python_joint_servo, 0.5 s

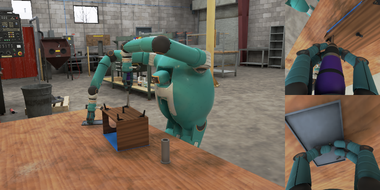R joints 95 58 -132 82 -69 30 157, 508 -354 763, 14 2 -99, 58 81 10, 7, tips 0 -12 129, 12 12 131, -12 12 130. L joints 112 35 -78 101 -73 84 128, 372 -39 1057, 1 -4 -100, 77 64 -2, 21, tips 0 19 144, 12 -19 146, -12 -17 146. Torso joints 484. Base. Camera 1099 1338 1319, -51 -84 -20, -85 52 -3
right.servo_j([1.663, 1.014, -2.296, 1.436, -1.212, 0.520, 2.740])
right.gripper.move(0.007)
right.move_thumb(0.000, -0.012, 0.129)
right.move_index(0.012, 0.012, 0.131)
right.move_middle(-0.012, 0.012, 0.130)
left.servo_j([1.950, 0.613, -1.357, 1.757, -1.279, 1.466, 2.241])
left.gripper.move(0.021)
left.move_thumb(0.000, 0.019, 0.144)
left.move_index(0.012, -0.019, 0.146)
left.move_middle(-0.012, -0.017, 0.146)
torso.move(0.484)
base.move(0.000, 0.000, 0.000)

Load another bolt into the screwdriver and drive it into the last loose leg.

right.servo_j([1.659, 1.013, -2.297, 1.435, -1.213, 0.515, 2.740])
right.gripper.move(0.010)
right.move_thumb(0.000, -0.015, 0.132)
right.move_middle(-0.012, 0.011, 0.130)
left.servo_j([1.948, 0.614, -1.359, 1.761, -1.282, 1.463, 2.243])
left.gripper.move(0.006)
left.move_thumb(0.000, -0.010, 0.129)
left.move_index(0.012, 0.006, 0.134)
left.move_middle(-0.012, 0.002, 0.137)
